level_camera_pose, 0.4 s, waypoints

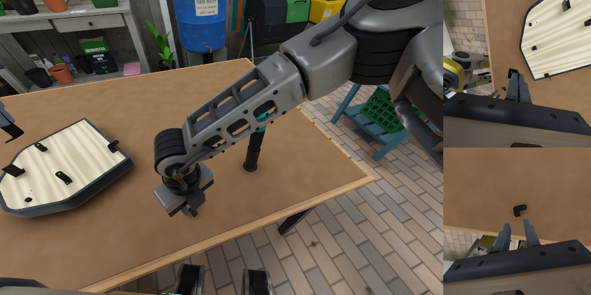R -75 417 164, -2 100 0, 73 1 68, 28. L -400 205 239, 13 96 -25, -16 27 95, 1. Base. Head 4 50. Camera 488, 0 77 64, 100 0 0
R481604291498600500573501568028 L400551310513596475484527595001 B500500500 E500500

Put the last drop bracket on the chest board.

R481608291499600500574501568028 L383568308495598479440514579000 E499500
